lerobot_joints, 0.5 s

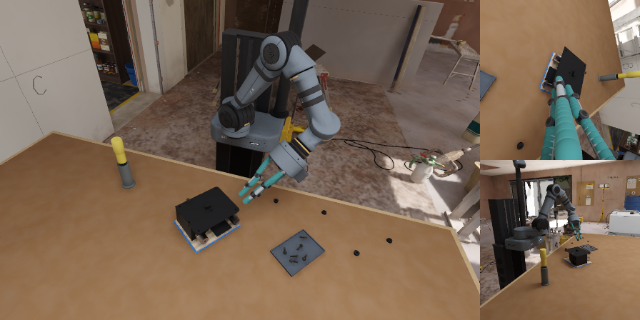R joints -12 -51 22 119 -66 82 27, 482 149 143, 43 -56 -71, 46 -54 71, 20. Torso joints 639. Base. Camera 999 224 704, -76 -16 -63, -26 96 8
{"j1.pos": -12.4, "j2.pos": -50.6, "j3.pos": 21.9, "j4.pos": 118.7, "j5.pos": -66.4, "j6.pos": 82.2, "j7.pos": 26.9, "grip.pos": 15, "t1.pos": 639.3, "forward.pos": 0.0, "left.pos": 0.0, "turn_left.pos": 0.0}

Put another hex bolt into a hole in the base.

{"j1.pos": -14.7, "j2.pos": -45.8, "j3.pos": 21.4, "j4.pos": 110.2, "j5.pos": -57.0, "j6.pos": 80.0, "j7.pos": -1.5, "grip.pos": 15, "t1.pos": 639.3, "forward.pos": 0.0, "left.pos": -0.1, "turn_left.pos": 0.0}
